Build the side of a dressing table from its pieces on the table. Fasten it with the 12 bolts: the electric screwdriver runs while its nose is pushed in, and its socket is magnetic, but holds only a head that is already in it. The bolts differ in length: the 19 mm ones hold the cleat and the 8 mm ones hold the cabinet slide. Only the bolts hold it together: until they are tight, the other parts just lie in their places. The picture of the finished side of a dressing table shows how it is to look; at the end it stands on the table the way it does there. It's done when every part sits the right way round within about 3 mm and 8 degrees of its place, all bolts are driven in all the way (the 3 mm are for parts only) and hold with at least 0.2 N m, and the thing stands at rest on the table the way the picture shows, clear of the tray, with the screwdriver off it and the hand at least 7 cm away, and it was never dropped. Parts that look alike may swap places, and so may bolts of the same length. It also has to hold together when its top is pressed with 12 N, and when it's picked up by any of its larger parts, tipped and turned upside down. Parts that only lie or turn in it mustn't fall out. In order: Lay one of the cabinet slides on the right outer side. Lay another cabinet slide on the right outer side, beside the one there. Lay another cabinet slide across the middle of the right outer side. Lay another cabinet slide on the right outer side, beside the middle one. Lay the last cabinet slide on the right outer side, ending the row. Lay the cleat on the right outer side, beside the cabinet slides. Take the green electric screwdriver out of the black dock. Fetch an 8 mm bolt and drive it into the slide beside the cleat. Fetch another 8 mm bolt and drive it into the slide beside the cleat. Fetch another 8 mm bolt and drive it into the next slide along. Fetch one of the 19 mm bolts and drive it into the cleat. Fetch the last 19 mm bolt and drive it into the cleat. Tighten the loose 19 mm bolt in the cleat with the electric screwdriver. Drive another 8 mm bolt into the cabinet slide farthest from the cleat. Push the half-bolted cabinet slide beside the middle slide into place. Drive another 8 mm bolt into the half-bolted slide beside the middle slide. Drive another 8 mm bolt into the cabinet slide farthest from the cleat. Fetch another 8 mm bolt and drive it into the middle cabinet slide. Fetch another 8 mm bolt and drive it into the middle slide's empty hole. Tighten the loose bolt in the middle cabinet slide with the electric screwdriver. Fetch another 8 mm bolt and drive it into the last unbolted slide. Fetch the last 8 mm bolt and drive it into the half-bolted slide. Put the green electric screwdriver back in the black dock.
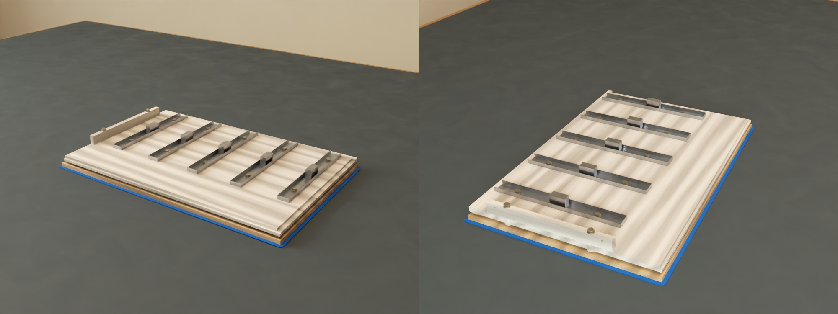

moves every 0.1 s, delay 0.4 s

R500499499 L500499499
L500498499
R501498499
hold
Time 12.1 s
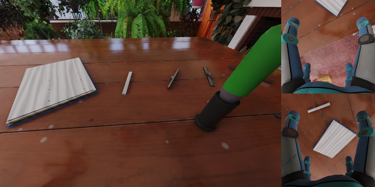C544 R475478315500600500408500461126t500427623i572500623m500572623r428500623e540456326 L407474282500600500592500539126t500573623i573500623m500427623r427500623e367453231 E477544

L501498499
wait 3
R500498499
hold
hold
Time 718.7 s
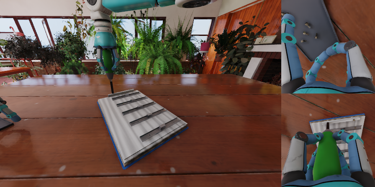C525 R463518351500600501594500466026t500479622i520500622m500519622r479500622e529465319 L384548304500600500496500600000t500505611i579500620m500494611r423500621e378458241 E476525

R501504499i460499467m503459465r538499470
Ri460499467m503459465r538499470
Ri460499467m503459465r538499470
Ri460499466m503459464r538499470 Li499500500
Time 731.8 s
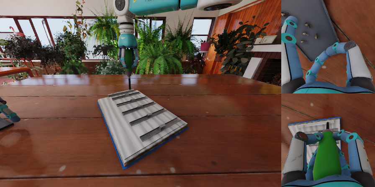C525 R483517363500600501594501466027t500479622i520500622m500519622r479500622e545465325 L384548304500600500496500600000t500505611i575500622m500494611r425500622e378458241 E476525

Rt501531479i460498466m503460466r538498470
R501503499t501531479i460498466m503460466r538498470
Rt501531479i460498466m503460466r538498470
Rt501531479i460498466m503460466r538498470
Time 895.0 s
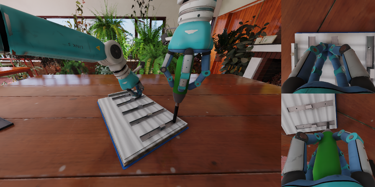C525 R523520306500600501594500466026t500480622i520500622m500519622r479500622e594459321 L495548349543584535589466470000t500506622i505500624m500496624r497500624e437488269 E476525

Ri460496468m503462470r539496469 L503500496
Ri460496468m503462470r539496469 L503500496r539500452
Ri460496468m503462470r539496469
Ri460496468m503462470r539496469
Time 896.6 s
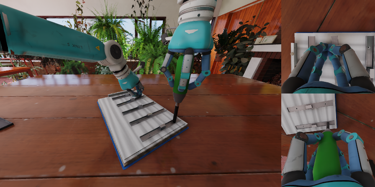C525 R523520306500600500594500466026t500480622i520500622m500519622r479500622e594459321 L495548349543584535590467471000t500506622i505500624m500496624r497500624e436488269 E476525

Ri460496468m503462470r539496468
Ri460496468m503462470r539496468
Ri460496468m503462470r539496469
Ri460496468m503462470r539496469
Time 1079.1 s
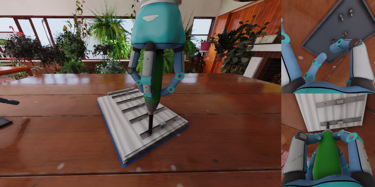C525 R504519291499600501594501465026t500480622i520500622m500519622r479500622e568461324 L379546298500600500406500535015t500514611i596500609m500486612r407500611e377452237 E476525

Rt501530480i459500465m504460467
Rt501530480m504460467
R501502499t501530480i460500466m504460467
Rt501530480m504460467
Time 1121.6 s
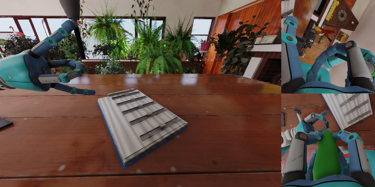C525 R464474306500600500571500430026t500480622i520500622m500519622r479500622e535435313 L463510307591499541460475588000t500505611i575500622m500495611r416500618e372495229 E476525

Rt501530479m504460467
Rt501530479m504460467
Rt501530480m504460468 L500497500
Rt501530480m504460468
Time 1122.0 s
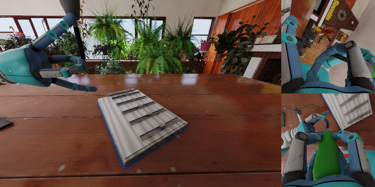C525 R464474306500600500571500430026t500480622i520500622m500519622r479500622e535435313 L465508307591498541460476588000t500505611i575500622m500495611r416500618e372494230 E476525

Rt501530480m504460468
Rt501530480m504460468 L500497499
Rt501530480m504460468
Rt501530480m504460468
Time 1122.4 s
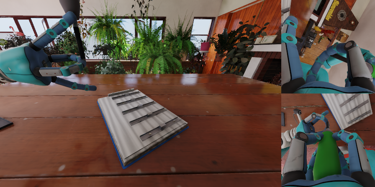C525 R464474306500600500571500430026t500480622i520500622m500519622r479500622e535435313 L464507308591499541460475588000t500505611i575500622m500495611r416500618e372494230 E476525

Rt501530480m504460468 L501498499
Rt501530480m504460468
Rt501530480i459500465m504460468
Rt501530480m504460468
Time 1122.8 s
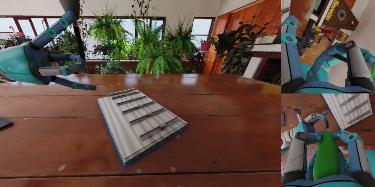C525 R464474306500600500571500430026t500480622i520500622m500519622r479500622e535435313 L464507308591499541460475588000t500505611i575500622m500495611r416500618e372493230 E476525

Rt501530480m504460468
Rt501530479i459500464m504460467
Rt501530479m504460467
Rt501530480m504460468 Lt500495496m500510492
Rt501530480i459500465m504460468 L501498498t500497497m500507494
Rt501530480m504460468 L501497497t500498498i501500500m500506495r499500499
Rt501530480m504460468 Lt500498499i504500498m500505496r497500498
Rt501530479i459500464m504460467 L501498498t500498499i506500497m500504497r496500497
Rt501530479m504460467 L501498498t500499499i508500496m500503497r494500496
Rt501530480m504460468 Li508500496m500503498r494500496
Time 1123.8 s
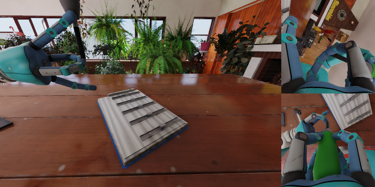C525 R464474306500600500571500430026t500480622i520500622m500519622r479500622e535435313 L465507307591498541460476588000t500505611i575500622m500495611r416500618e372494230 E476525

Rt501530480m504460468 Li507500496m500502498r494500495
Rt501530480m504460468 Li505500496r495500496
Rt501530480m504460468 L500498499t500499499i504500497m500501499
Rt501530480m504460468 Li504500497r495500496
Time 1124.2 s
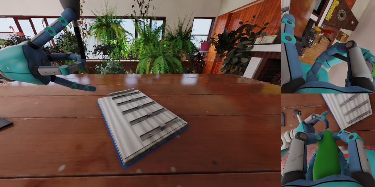C525 R464474306500600500571500430026t500480622i520500622m500519622r479500622e535435313 L465507307591499541460475588000t500506612i581500619m500495611r415500617e372493230 E476525

Rt501530479m504460467 L500500500
Rt501530479m504460467 L501503500i503500498
Rt501530480m504460468 L501504499
Rt501530480m504460468 L500504499r498500498
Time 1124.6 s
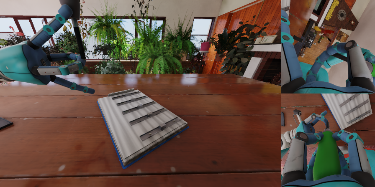C525 R464474306500600500571500430026t500480622i520500622m500519622r479500622e535435313 L465507307591498541460476588000t500506611i588500615m500495611r411500614e372493229 E476525

Rm504460467 L500505500i502500498
Rm504460467 L500506500m500501500
Rm504460467 L500504499
Rt501530480m504460468
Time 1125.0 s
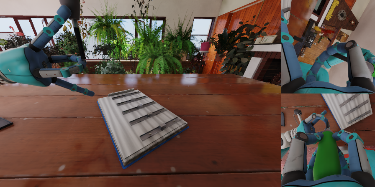C525 R464474306500600500571500430026t500480622i520500622m500519622r479500622e535435313 L465508307591498540460475588000t500506611i592500612m500495611r408500612e372494230 E476525

Rt501530480m504460468
Rt501530479m504460467
Rm504460467
Rt501530480m504460468
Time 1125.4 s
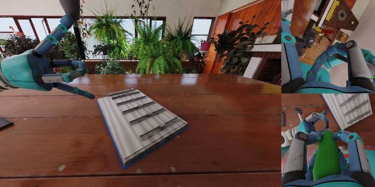C525 R464474306500600500571500430026t500480622i520500622m500519622r479500622e535435313 L464511307591498541460475588000t500506611i592500613m500495611r409500613e373496229 E476525

Rt501530480m504460468
Rm504460467
Rm504460467
Rm504460467
Rm504460467
Rm504460467
Rm504460467
Rm504460467
Rm504460467
Rm504460467
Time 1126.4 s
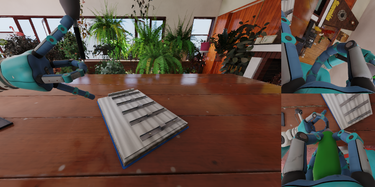C525 R464474306500600500571500430026t500480622i520500622m500519622r479500622e535435313 L465511307591498541460475588000t500506611i591500613m500495611r409500613e372496229 E476525

Rm504460467
Rm504460467
Rm504460467
Rm504460467
Rm504460467
Rm504460467 L499498499
Rm504460467 L491498495t500501500m500498500
Rm504460467 L480498490t500504500m500495500
Rm504460467 L468500488501500504500t500506500m500493500
R502499499m504460467 L459503488503500509500
R507504502501497500500m504460467 L456506492506502518500
R513510505501493500500m504460467 L455508497509503527500e489452491
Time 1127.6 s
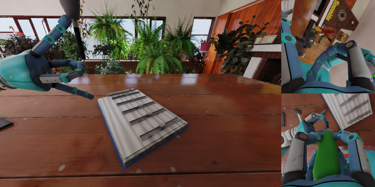C525 R464474306500600500571500430026t500480622i520500622m500519622r479500622e535435313 L463510307591499541460475588000t500506611i591500613m500495611r409500613e372496228 E476525

R521518509500490500500m504460467 L456508500510505531500
R528525512500487500500m504460467 L456509500509507532500
R531527513500484500500m504460467 L455509501509509532500
R531529512500484500500m504460467 L456510500508511531500
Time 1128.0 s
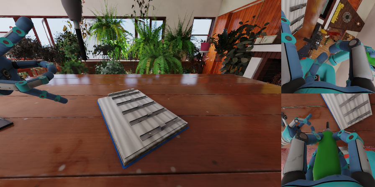C525 R465475307500600501572500431026t500480622i520500622m500519622r479500622e537436314 L446513302591510540465466587010t500512611i591500613m500489611r409500613e365486219 E476525

R529529512500485500500m504460467 L456511501507512531500
R526529511500486500500m504460467 L457511502506514530500
R519528507501490500500m504460467 L457511501504516530500
R511526503501495500500m504460467e511512504 L457511501502517529500
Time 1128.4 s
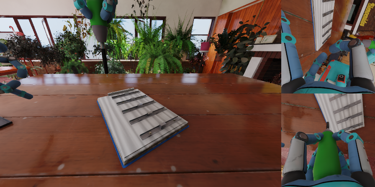C525 R477486310500600501584501445026t500480622i520500622m500519622r479500622e548443318 L426518301581547534497444583011t500512611i591500613m500488611r409500613e363467217 E476525

R505526501m504460467 L457511501501518528500
R502524500t501530480m504460468 L458512501500519527500
R500520499m504460467 L458513500498521527500e511493519
R499513499500500500500m504460467 L458511501496521526500
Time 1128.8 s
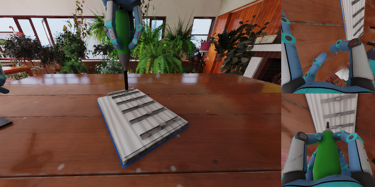C525 R488500315499600501593501463026t500480622i520500622m500519622r479500622e560451322 L406525301559577525540445573011t500512611i591500613m500488611r409500613e365459220 E476525

R501506499t501530480m504460468 L462511501495520524500
Rt501530480m504460468 L468514501494518520500
Rt501530480m504460468 L479520500496511513500
R500497499m504460467 L490526499498504505500
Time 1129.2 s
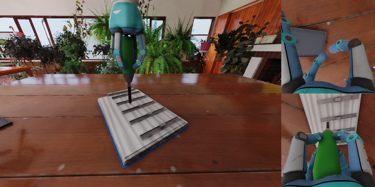C525 R488511318499600501594501466026t500480622i520500622m500519622r479500622e561456326 L386531302528595512578470556011t500512611i591500613m500488611r409500613e370455227 E476525

Rm504460467 L496524499
Rt501530480m504460468 L500517500
Rt501530480m504460468 L501508500
Rt501530480m504460468 L501501499
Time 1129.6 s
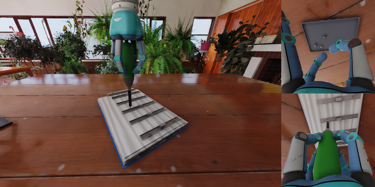C525 R489513318500600501594501466026t500480622i520500622m500519622r479500622e561458327 L371538303501600500594499535011t500512611i591500613m500488611r409500613e374457235 E476525

Rt501530480m504460468
Rt501530480m504460468
Rt501530480m504460468
Rt501530480m504460468r539500468
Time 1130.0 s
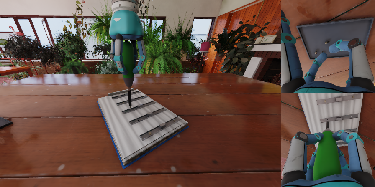C525 R489513318500600501594501466026t500480622i520500622m500519622r479500622e561457326 L370546303500600500594500534011t500512611i591500613m500488611r409500613e374462237 E476525

Rt501530480m504460468
Rm504460467
Rm504460467
Rm504460467
Rm504460467
Rt501530479m504460467
Rt501530479m504460467
Rt501530480m504460468
Rt501530480m504460468
Rm504460467
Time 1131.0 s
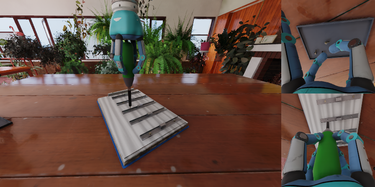C525 R489513318500600501594501466026t500480622i520500622m500519622r479500622e561457327 L370546303500600500594500535011t500512611i591500613m500488611r409500613e374462237 E476525

Rm504460467
Rm504460467
Rm504460467
Rm504460467
Rm504460467
Rm504460467
Rm504460467
Rt501530479m504460467
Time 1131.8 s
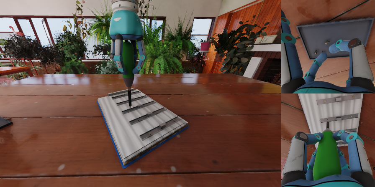C525 R489513318500600501594501466026t500480622i520500622m500519622r479500622e561457327 L370546302500600500594500535011t500512611i591500613m500488611r409500613e374462237 E476525

Rt501530479m504460467
Rt501530480m504460468
Rt501530480m504460468
Rm504460467
Rm504460467
Rm504460467
Rm504460467
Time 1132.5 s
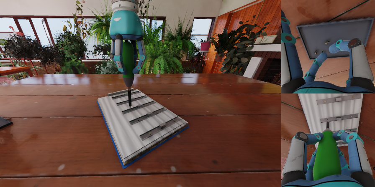C525 R489513318500600501594501466026t500480622i520500622m500519622r479500622e561457327 L370546302500600500594500535011t500512611i591500613m500488611r409500613e374462237 E476525

Rm504460467
Rm504460467
Rt501530479m504460467
Rt501530479m504460467
Rt501530480m504460468
Rt501530480m504460468
Rt501530480m504460468
Rm504460467
Rm504460467
Rm504460467
Rt501530480m504460468
Rt501530480m504460468
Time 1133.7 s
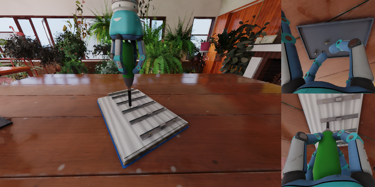C525 R489513318500600501594501466026t500480622i520500622m500519622r479500622e561457327 L370546302500600500594500535011t500512611i591500613m500488611r409500613e374462237 E476525

Rt501530479m504460467
Rm504460467
Rt501530480m504460468
Rt501530480m504460468
Rt501530480m504460468
Rt501530480m504460468
Rt501530480m504460468
Rt501530480m504460468
Rt501530480m504460468
Rt501530480m504460468
Rt501530480m504460468
Rt501530480m504460468
Rt501530480m504460468
Rt501530480m504460468
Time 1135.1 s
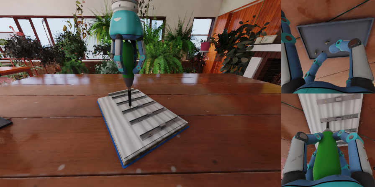C525 R489513318500600501594501466026t500480622i520500622m500519622r479500622e561457327 L370546302500600500594500535011t500512611i591500613m500488611r409500613e374462237 E476525

Rt501530480m504460468
Rt501530480m504460468
Rt501530480m504460468
Rt501530480m504460468
Rt501530480m504460468
Rt501530480m504460468
Rt501530480m504460468
Rt501530480m504460468
Rt501530480m504460468
Rt501530480m504460468
Rt501530480m504460468
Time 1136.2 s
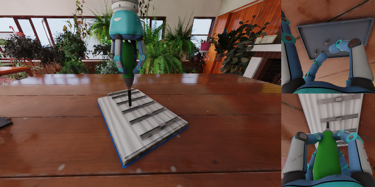C525 R489513318500600501594501466026t500480622i520500622m500519622r479500622e561457327 L370546302500600500594500535011t500512611i591500613m500488611r409500613e374462237 E476525

Rt501530480m504460468
Rt501530480m504460468
Rt501530480m504460468
Rt501530480m504460468
Rt501530480m504460468
Rt501530480m504460468
Rt501530480m504460468
Rt501530480m504460468
Rt501530480m504460468
Rt501530480m504460468
Rt501530480m504460468 L500499499
R500501500t501530480m504460468 L499503500
R498505502t501530480m504460468 L498509501
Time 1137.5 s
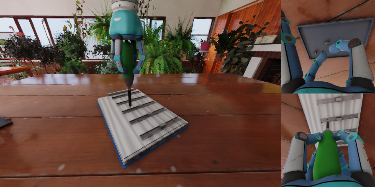C525 R489513318500600501594501466026t500480622i520500622m500519622r479500622e561457327 L370546302500600500594500535011t500512611i591500613m500488611r409500613e374462237 E476525

R498506502t501530480m504460468 L498512501
R499504500t501530480m504460468 L499511501501500501500
R500501499t501530480m504460468 L499509500
R501499499t501530480m504460468 L500508499
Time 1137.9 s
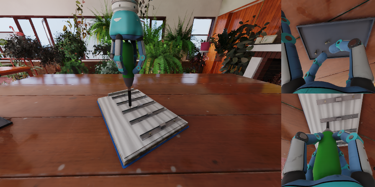C525 R488514318500600501594501466026t500480622i520500622m500519622r479500622e561458327 L370547303500600500594500535011t500512611i591500613m500488611r409500613e374463237 E476525

Rt501530480m504460468 L500505499
Rt501530480m504460468
Rt501530480m504460468
Rt501530480m504460468 Lm500500501
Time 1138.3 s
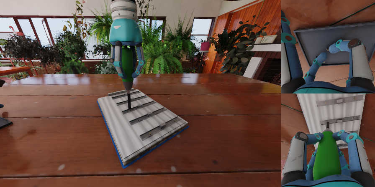C525 R488516318500600501594501466026t500480622i520500622m500519622r479500622e560459327 L369553303499600500594500535011t500512611i591500613m500488611r409500613e375466239 E476525

Rt501530480m504460468
Rt501530480m504460468
Rt501530480m504460468 Lt500501501
Rt501530480m504460468 Lm500499501
Rt501530480m504460468
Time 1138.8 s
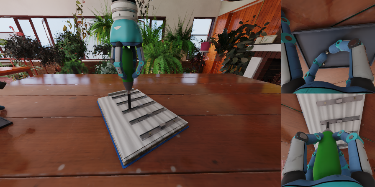C525 R488517319500600501594501466026t500480622i520500622m500519622r479500622e560459327 L369554303499600500594500535010t500512611i591500613m500488611r409500613e375467239 E476525

Rt501530480m504460468
R500498500t501530480m504460468
R500499500t501530480m504460468
R500501499t501530480m504460468 Lt500501501
R500501499t501530480m504460468
R500500499t501530480m504460468
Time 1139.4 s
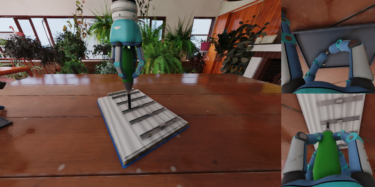C525 R488517319500600501594501466026t500480622i520500622m500519622r479500622e560459327 L369554303499600500594500535010t500512611i591500613m500488611r409500613e375467239 E476525

Rt501530480m504460468
Rt501530480m504460468 Lm500498501
Rt501530480m504460468 Lt500501502
Rt501530480m504460468
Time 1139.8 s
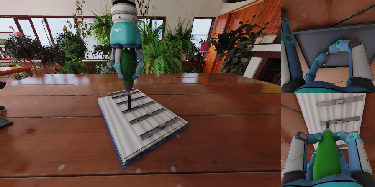C525 R488518319500600501594501466026t500480622i520500622m500519622r479500622e560460327 L369554303499600500594500535010t500512611i591500613m500488611r409500613e375467239 E476525

Rt501530480m504460468
Rt501530480m504460468 Lm500499501
Rt501530480m504460468
Rt501530480m504460468
Rt501530480m504460468
R500498499t501530480m504460468
R500500499t501530480m504460468 Lt500502501
R500501499t501530480m504460468
R500502499t501530480i460500465m504460468
Rt501530480m504460468 Lm500500501
R501502499t501530480m504460468
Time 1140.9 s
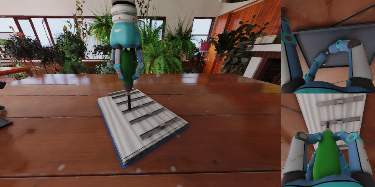C525 R488518319500600501594501466026t500480622i520500622m500519622r479500622e560460327 L369554303499600501594500535011t500511611i591500613m500488611r409500613e375467239 E476525

Rt501530480m504460468
Rt501530480m504460468
Rt501530480m504460468 L501500500
Rt501530480m504460468
Rt501530480m504460468
Rt501530480m504460468
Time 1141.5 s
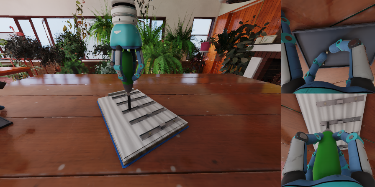C525 R488519319499600502594501466026t500480622i520500622m500519622r479500622e560461327 L369554303499600500594501535011t500512611i591500613m500488611r409500613e375467239 E476525

Rt501530480m504460468 L502499500
Rt501530480m504460468 L505498501t500501501
Rt501530480m504460468 L507498502t500503501m500498500
Rt501530480m504460468 L508497502m500497500
Rt501530480m504460468 L508495502
Rt501530480m504460468 L505489501t500500499m500499500
